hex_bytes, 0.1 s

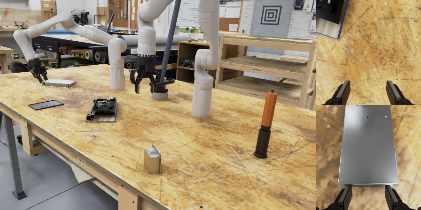R -765 410 1724, 42 91 -5, -13 1 -99, 56. L -41 272 1059, -1 100 0, 91 0 42, 60. Camera 1203, 1 31 95, 100 -5 0

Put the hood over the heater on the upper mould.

8A47B284E7A87F288C5958008008008008008004B3
